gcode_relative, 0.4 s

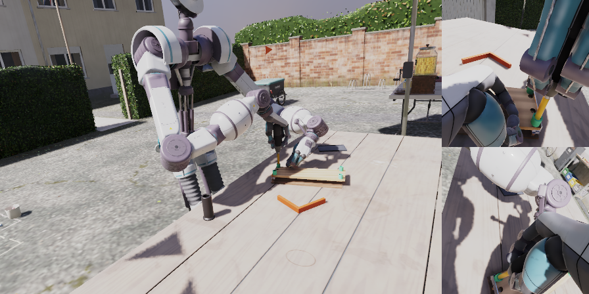R 412 106 914, -4 -10 -99, 49 87 -10, 19, tips 16 38 153, 33 72 152, 10 82 153. L 460 115 804, -56 -32 -77, -50 87 0, 0, tips 24 -49 133, 28 -65 135, 9 -55 81. Base. Camera 1056 -1065 1352, -61 73 -31, 78 61 -11

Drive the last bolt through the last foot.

T1 G91 G1 X0.3 Y-0.1 Z-0.8 A0.0 B0.0 C0.0 S4.5
T1 M100 (thumb) 2.7 0.5 -0.1
T1 M100 (index) 0.0 0.9 0.5
T2 G91 G1 X0.0 Y0.0 Z0.0 A0.0 B0.0 C0.0 S0.5
